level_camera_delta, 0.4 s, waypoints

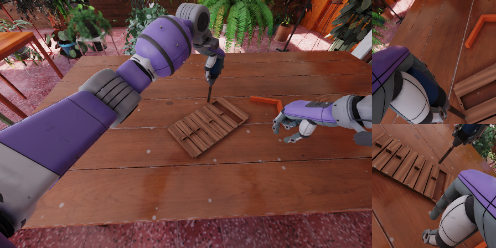R 276 341 246, 0 100 1, -53 0 85, 9, tips 15 30 124, 15 64 125, 7 44 74, -10 40 66. L 101 318 506, -2 100 -4, -74 -4 -68, 27, tips 16 -27 124, 21 -69 125, 4 -68 124, -12 -65 122. Base. Head 13 50. Camera 474, 0 77 64, 100 0 0

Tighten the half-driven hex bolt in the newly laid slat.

R500500500500500500499t500501500i500499500m500500500r500500500 L500504499500500500485t503466486i500519495m501509497r500500500 B500500500 E499500
